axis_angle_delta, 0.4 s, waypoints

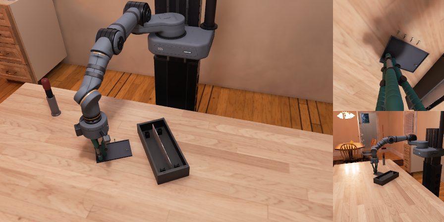R 637 -142 19, 0 1 -100, -99 -13 0, 12. Base. Camera 1294 323 886, -74 -21 -64, -27 96 -1

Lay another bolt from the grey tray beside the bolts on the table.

position: -0.1 0.0 -0.2; rotation: 0.03 -0.98 -0.21 0.2
base: 0.0 0.0 0.0
